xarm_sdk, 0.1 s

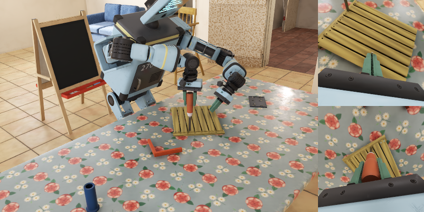R 521 -155 171, 0 0 -100, -87 -50 0, 34. L 499 59 49, -30 -63 -71, -89 46 -3, 3. Base. Camera 1414 -1212 810, -66 62 -43, 70 71 -4
right.set_servo_cartesian([521.4, -154.8, 171.5, 179.9, 0.4, -59.9])
right.set_gripper_position(263)
left.set_servo_cartesian([498.7, 59.1, 48.9, -177.5, -44.3, -118.9])
left.set_gripper_position(21)
base.move(0.0, 0.0, 0.0)

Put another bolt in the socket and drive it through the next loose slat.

right.set_servo_cartesian([521.4, -154.9, 167.2, 180.0, 0.5, -59.9])
right.set_gripper_position(0)
left.set_servo_cartesian([492.8, 36.7, 41.5, -179.7, -47.6, -115.3])
left.set_gripper_position(42)
